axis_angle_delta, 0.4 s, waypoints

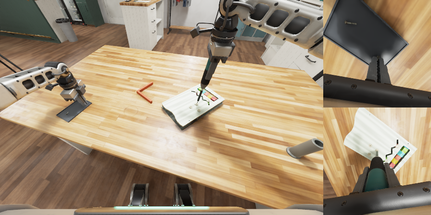R 504 -186 225, 0 0 -100, 98 -17 0, 34. L 535 433 15, 0 -1 -100, 100 -1 0, 3. Base. Head 0 50. Camera 117 0 474, 64 0 -77, 0 -100 0

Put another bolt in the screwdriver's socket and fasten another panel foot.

right position: 0.0 0.0 0.1; gripper: 0.0
left position: -0.1 0.1 -0.2; rotation: 1.00 -0.03 0.02 0.5; gripper: 0.0
base: 0.0 0.0 0.0
head: 0.1 -0.1
